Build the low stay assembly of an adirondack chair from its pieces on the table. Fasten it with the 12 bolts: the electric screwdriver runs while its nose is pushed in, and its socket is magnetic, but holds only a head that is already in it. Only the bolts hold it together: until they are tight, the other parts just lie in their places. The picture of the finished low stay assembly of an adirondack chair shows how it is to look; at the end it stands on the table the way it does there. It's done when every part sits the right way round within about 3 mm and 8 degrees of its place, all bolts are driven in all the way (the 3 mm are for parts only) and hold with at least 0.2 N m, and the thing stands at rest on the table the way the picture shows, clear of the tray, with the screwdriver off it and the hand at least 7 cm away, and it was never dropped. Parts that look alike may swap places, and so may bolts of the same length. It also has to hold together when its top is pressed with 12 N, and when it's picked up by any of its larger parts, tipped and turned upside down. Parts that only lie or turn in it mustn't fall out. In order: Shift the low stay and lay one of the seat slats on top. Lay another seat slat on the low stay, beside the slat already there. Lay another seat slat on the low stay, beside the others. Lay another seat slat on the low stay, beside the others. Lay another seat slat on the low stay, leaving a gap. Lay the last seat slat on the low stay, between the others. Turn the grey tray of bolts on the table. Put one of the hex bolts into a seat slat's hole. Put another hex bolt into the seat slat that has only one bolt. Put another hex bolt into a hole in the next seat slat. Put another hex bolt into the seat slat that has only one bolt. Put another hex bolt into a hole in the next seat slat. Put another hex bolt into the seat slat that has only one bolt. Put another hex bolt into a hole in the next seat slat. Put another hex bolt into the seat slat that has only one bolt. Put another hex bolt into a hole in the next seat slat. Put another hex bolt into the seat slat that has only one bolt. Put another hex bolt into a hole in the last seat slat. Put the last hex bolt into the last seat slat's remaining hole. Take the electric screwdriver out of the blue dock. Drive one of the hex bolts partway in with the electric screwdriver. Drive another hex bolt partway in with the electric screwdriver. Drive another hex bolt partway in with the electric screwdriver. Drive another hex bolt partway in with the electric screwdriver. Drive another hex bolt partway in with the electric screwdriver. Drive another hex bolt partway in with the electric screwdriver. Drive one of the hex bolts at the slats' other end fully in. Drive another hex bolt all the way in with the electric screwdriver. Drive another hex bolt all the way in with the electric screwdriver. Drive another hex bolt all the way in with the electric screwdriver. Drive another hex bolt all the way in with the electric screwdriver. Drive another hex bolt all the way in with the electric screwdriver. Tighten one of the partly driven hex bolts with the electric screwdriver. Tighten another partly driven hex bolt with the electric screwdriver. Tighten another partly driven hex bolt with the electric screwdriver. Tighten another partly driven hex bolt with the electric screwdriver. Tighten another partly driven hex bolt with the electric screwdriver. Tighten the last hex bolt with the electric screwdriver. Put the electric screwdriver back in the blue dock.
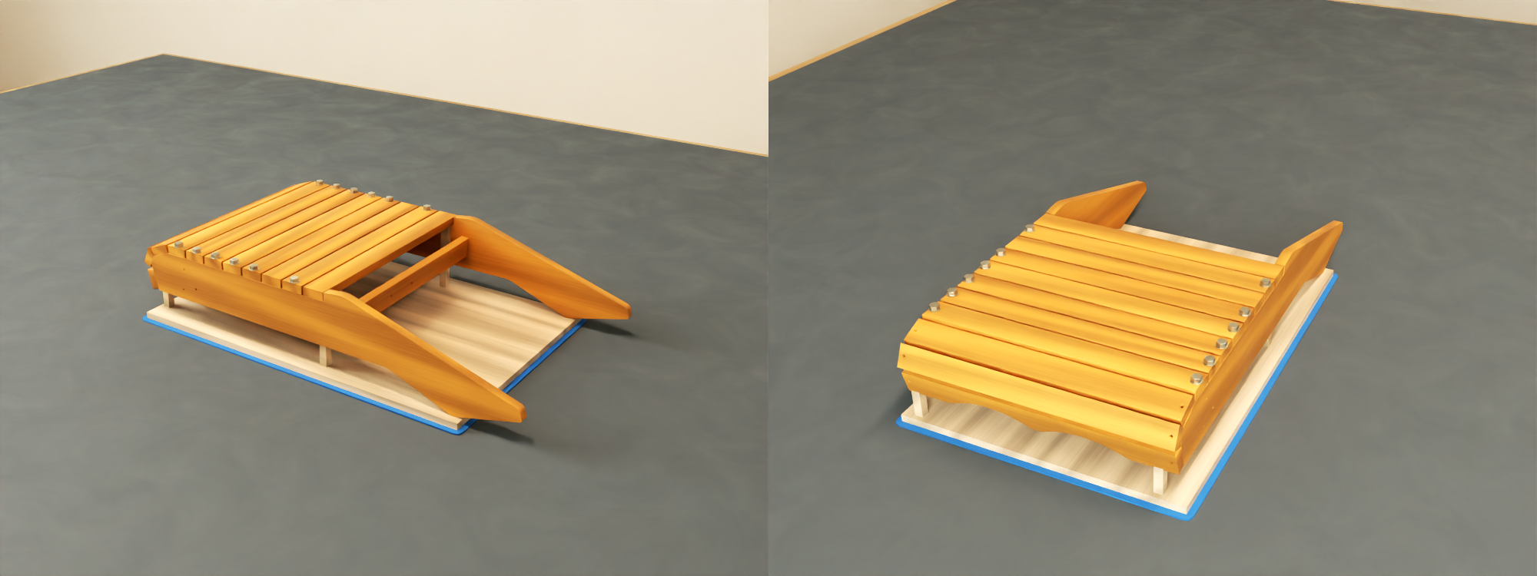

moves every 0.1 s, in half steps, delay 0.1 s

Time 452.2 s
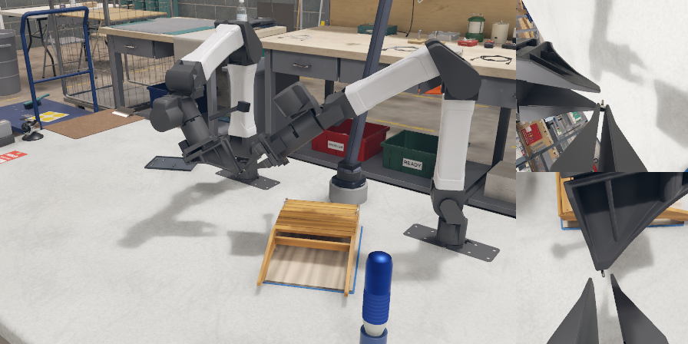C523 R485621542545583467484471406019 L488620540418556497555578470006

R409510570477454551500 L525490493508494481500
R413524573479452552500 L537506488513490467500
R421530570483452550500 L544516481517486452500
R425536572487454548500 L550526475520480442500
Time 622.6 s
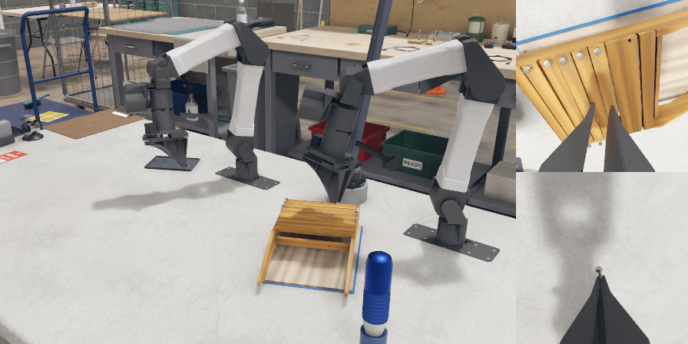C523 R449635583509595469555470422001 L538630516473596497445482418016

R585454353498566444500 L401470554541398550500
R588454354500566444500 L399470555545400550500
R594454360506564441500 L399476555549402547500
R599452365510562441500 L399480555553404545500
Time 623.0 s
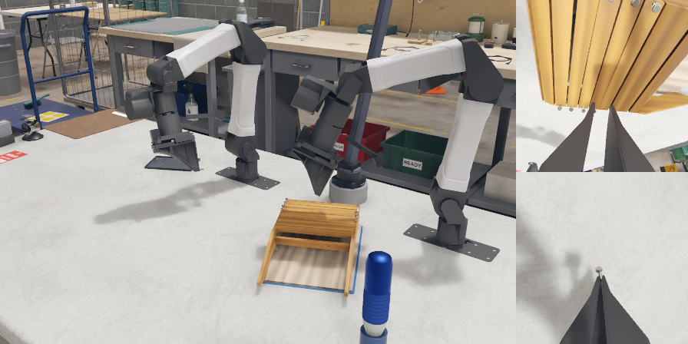C523 R463630562524590464524459412001 L527627523455589496493492401016

R602452373516560440500 L399480555557406544500
R601452385520554442500 L399480553561408544500
R593456402521544448500 L399480553565410544500
R578464422518534458500 L399480553569414545500
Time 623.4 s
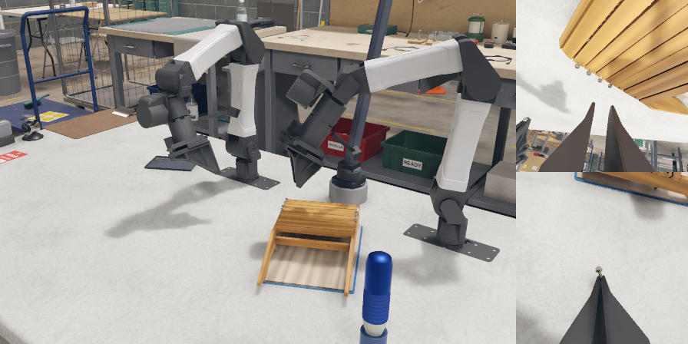C523 R478625547538586465496464407001 L515624530440580496530518406016

R557474446511520471500 L403482550573418543500
R535482464504510483500 L404482548577420542500
L406478542579426542500
L413480537576432540500
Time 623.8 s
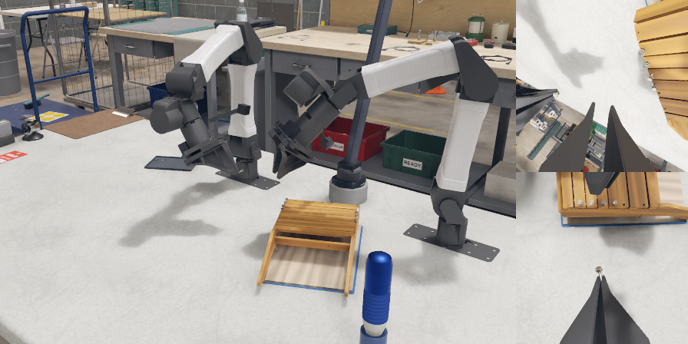C523 R487623541546583468484472405001 L504621536428569496553551432016

L427486530568442535500
L444496524555454527500
R500492482 L466508518536470516500
L483516512519482506500
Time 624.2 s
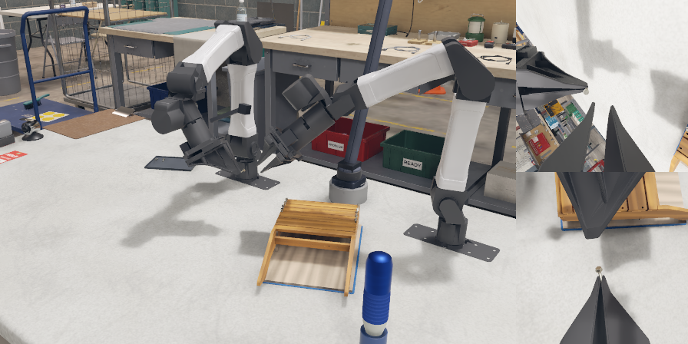C523 R487623541546583468483472405001 L496619540421561496557572460016

L493518507
hold
hold
hold
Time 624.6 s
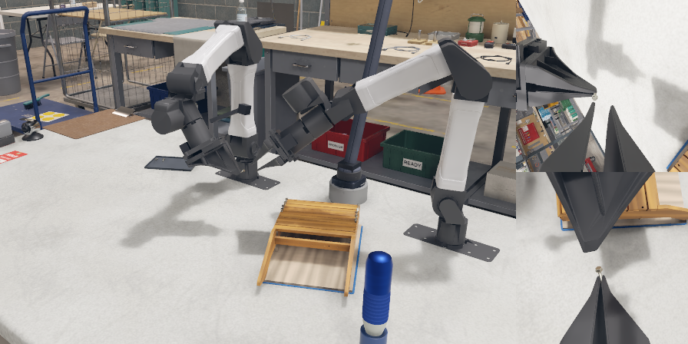C523 R487623541546583468483472405001 L494619541419558496556577470016

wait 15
L496516500500498498500
L478502502500502504500
L462490502501504506500
L456488500501504508500
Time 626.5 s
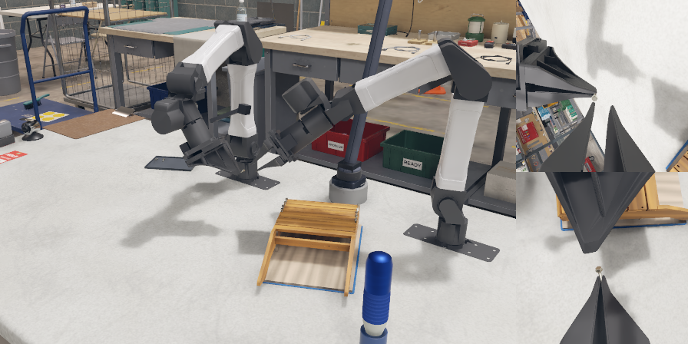C523 R487623541546583468483472405001 L494619541419558496557577471016

L454484503
L456478500
L462482498503504510500
L468488499
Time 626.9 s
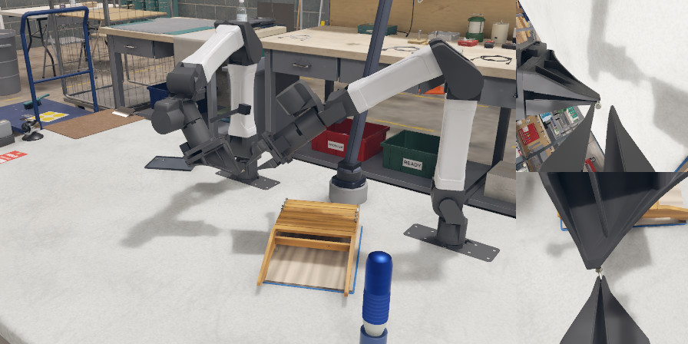C523 R487623541546583468483472405001 L490620541418558496556577470016

L472492499
L476492500
hold
L480484502501502506500
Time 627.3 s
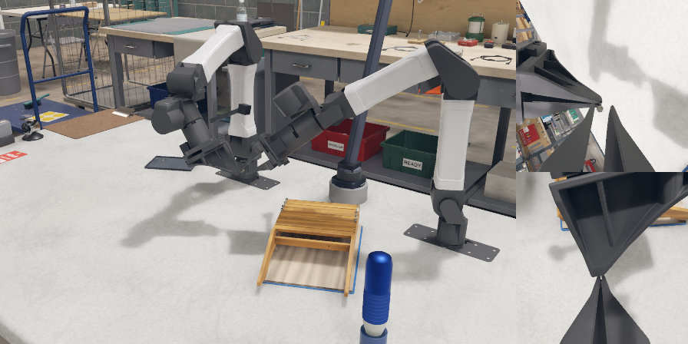C523 R487623541546583468483472405001 L488621541418557497556578470016

hold
hold
hold
hold
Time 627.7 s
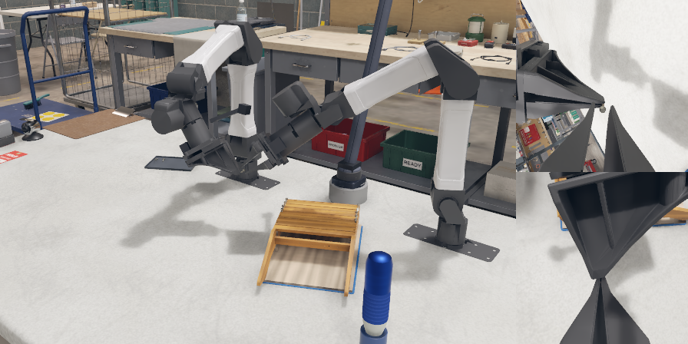C523 R487623541546583468483472405001 L488620541418557497555578470016

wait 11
L484490500500502504490
hold
hold
R502492484
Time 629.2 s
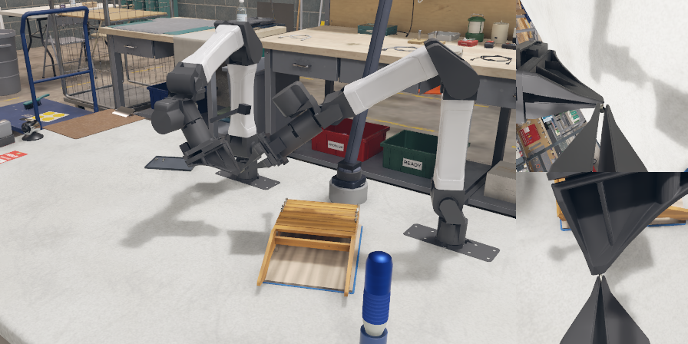C523 R487623541546583467483472405001 L488620541418557497555578470006

L484488502501502506497
hold
L484488502501502506505
hold
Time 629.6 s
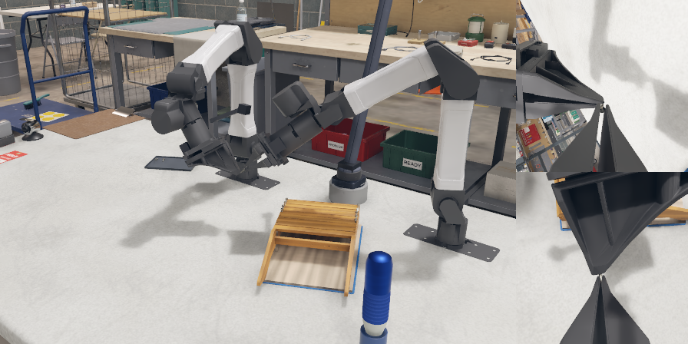C523 R487623541546583467483472405001 L488620541418557497555578470006

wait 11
L484488502
hold
R502492484496500496515
hold
L484488502
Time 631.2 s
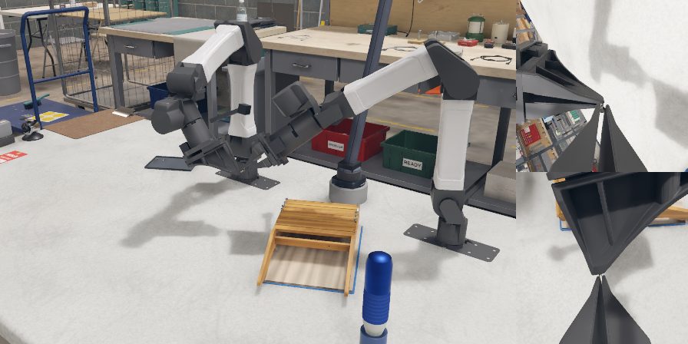C523 R487623541546583467483472405016 L488620541418557497555578470006

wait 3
R501492486
R498484496498498498500
R491478509498496498500
R478474520498490504500
R461478532495484511500 L488490501
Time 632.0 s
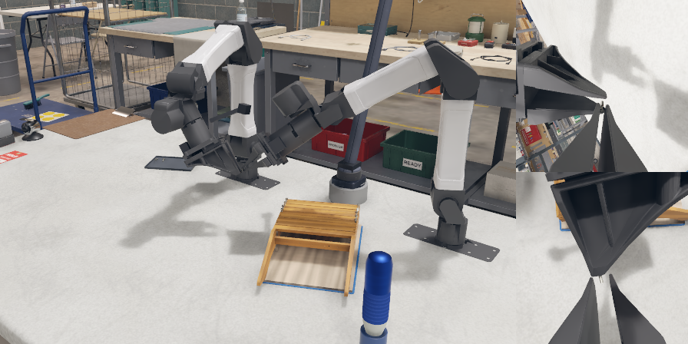C523 R486622541546583467483472406016 L488620541418557497555578470006

R436488541488474523500 L500484498502498500500
R413504549482464536503 L514484495505496491500
R387522560477452551500 L527500487508494477500
R369538574476442561495 L536518480510490461500
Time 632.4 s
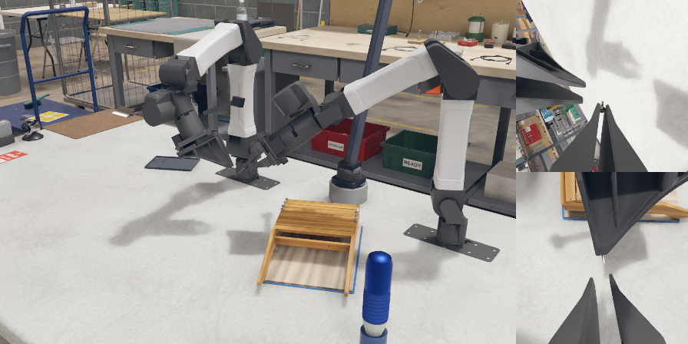C523 R480619544543584466490467406019 L488620541418557497555578470006

R362550588480438562500 L541524470513484450500
R363558600486434562500 L544530459516480442500
R370558610492434559500 L545538453517476434500
R377558613496434555500 L551548453519474430500
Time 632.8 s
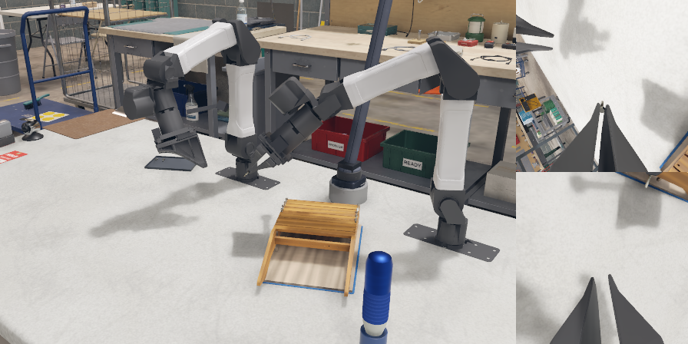C523 R463624554529589464516458411014 L491620538427568495567570475006

R381558617499434552500 L559550452521470428500
R386560622505434550503 L566544453521470430500
R391560630509432545500 L568536457523468431500
R397558637512432543495 L568530457523466433500
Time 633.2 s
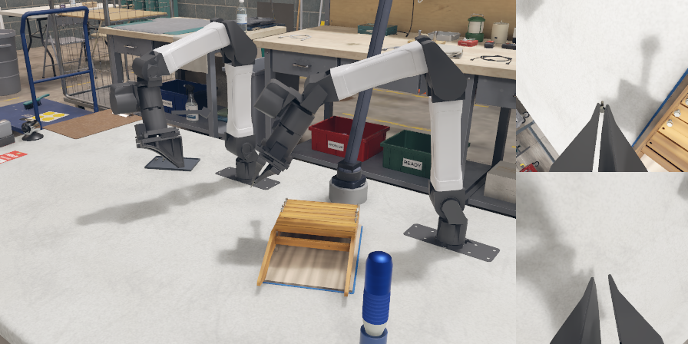C523 R445630571514594467549465420017 L496625529451587493587548491006

R404556644516432541500 L568526461524464435500
R411554648518432538495 L569526465522464437500
R419552651522430534500 L565526469522466441500
R425550652523430530500 L555526472519468450500
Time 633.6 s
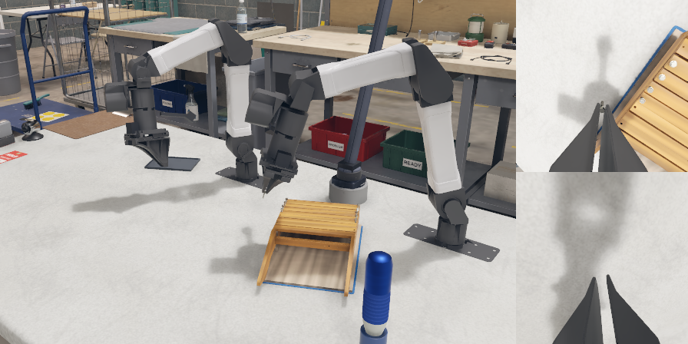C523 R434636587504596474569478431011 L501628523473596495596527505006

R433548654527428527500 L538524476516472462500
R439548655529428523500 L520524480513478475500
R450546656530426519500 L513528489510484481500
R456544657532426515503 L510530497507490487500
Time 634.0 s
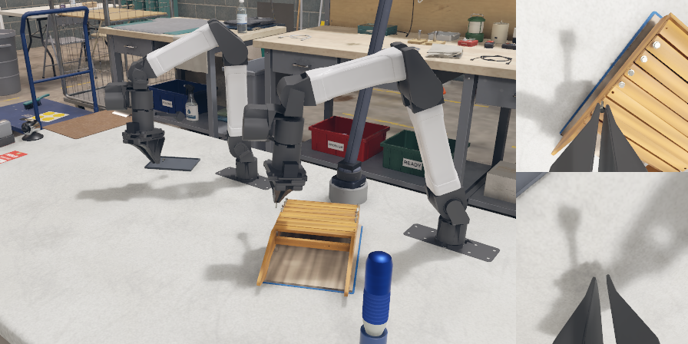C523 R424642610496599484588496452011 L508632518494600499598507520006

R468544656531428511500 L507516507504494496500
R479542651531432505496 L506502518502498504500
R494540635528440501500 L508500521
R502538614524450498500 L508500519
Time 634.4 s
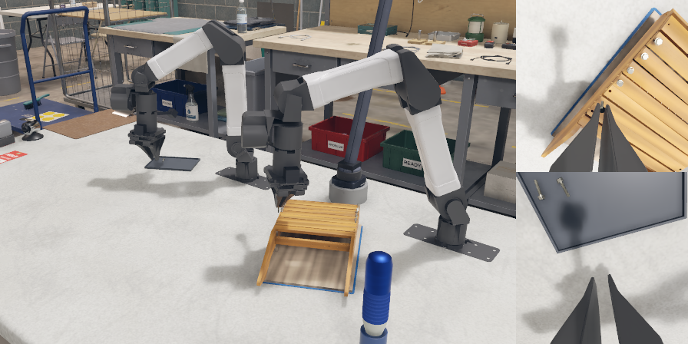C523 R421646629494600494596505473012 L508634518496600499598504522006

R505532584516464496500 L506492519
R504530558510476495500 L502488516501500508500
R502528538506486495500 L501488512
R501528526502494498500
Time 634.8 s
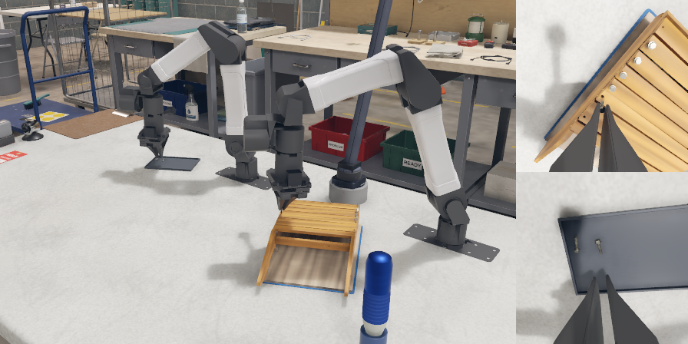C523 R422649642494600501599506489010 L510635520497600500598503522006

R506528518500498496500
R510526515
R509524511
R509520507500500496500
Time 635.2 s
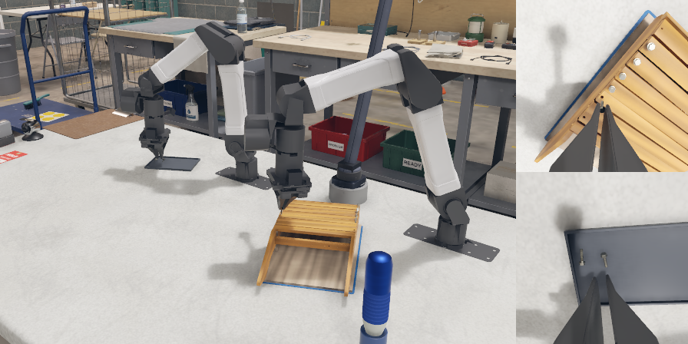C523 R422651645494600502599506491010 L510635520496600499598504522006

hold
hold
hold
hold
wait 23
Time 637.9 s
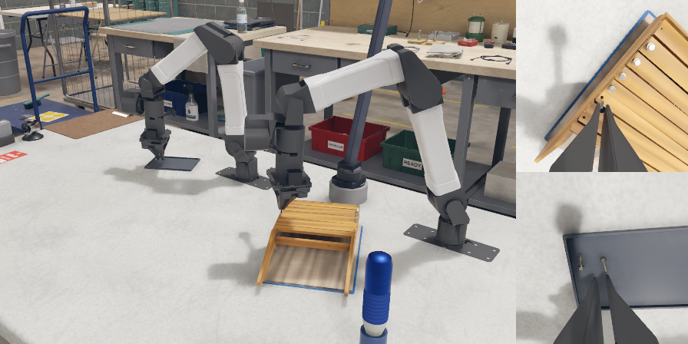C523 R422652645495600502599506490010 L510635520496600499598504521006

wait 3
R505510506 L499490508500498504500
R501502510500494500500 L495494509500492502500
R499496514502494502500 L493496509500488502500
R501496514500500502500 L493496509
R503502512500504500500 L493500509500492500500
R507514507498506496500 L497512506500496496500
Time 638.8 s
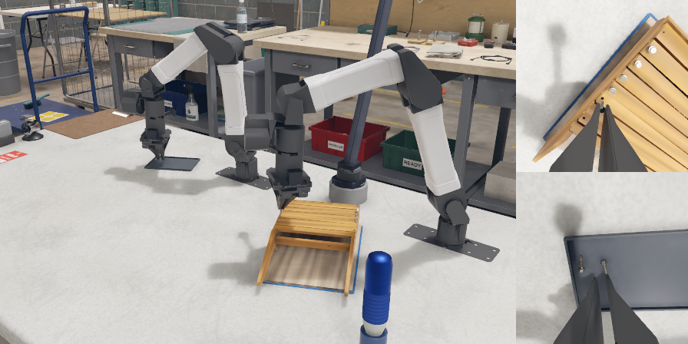C523 R422652646495600502599506491010 L509635521496600499597504524006

R508526503497504490500 L497520506499498494500
R510530503497504488500 L497524506
R510532503 L497524506501498492500
R508524503497504492500
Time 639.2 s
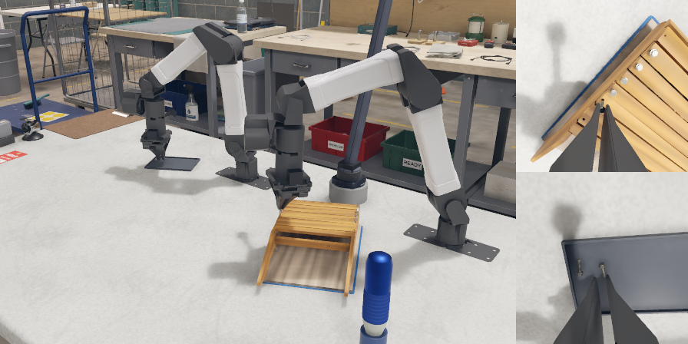C523 R423653646497600501599503490010 L509636521497600499597503526006

hold
L496510504
L496506504
hold
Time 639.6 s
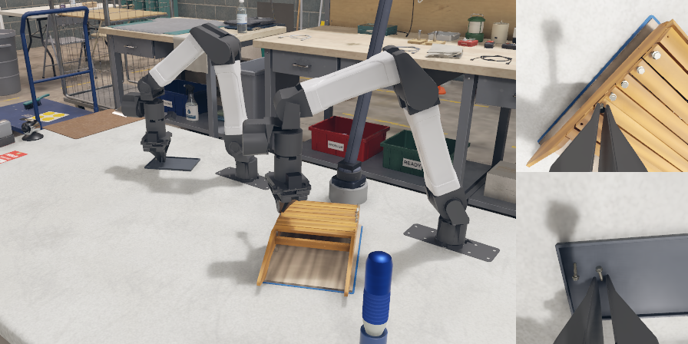C523 R423654646498600500600502490010 L509638521499600500596501526006

hold
hold
hold
hold
